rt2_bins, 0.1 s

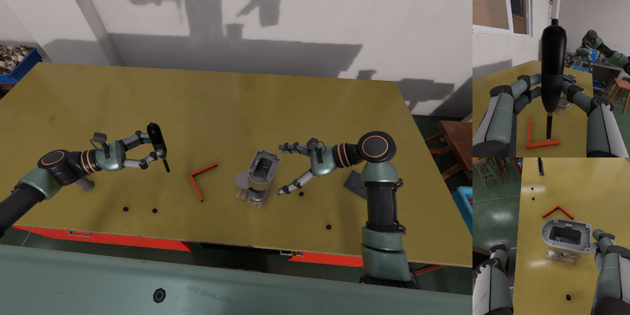R 439 -101 262, 6 77 -64, 100 -8 0, 126, tips 0 -73 146, 12 72 147, -12 72 147. L 440 259 323, 42 -91 -6, -91 -42 5, 26, tips 0 22 145, 12 -21 146, -12 -21 146. Base. Camera 122 8 799, 54 5 -84, 10 -100 0

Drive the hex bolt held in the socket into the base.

0 128 128 129 131 128 130 28 128 134 128 128 122 128 128 122 128 128 119 132 127 128 124 232 128 128 128 128 128 128 128 128 128 128 128 128
